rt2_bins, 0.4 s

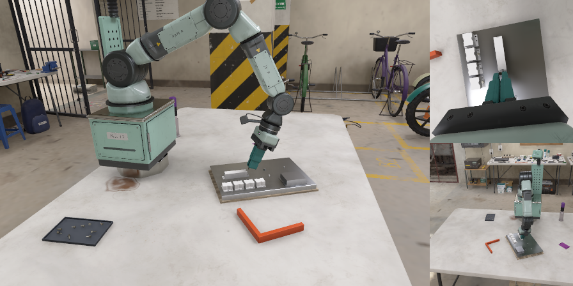R 428 -23 824, -34 -19 -92, -46 89 -1, 6. Camera 550 -932 1271, -25 89 -37, 97 26 -2

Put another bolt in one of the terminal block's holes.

0 128 131 118 129 130 125 240
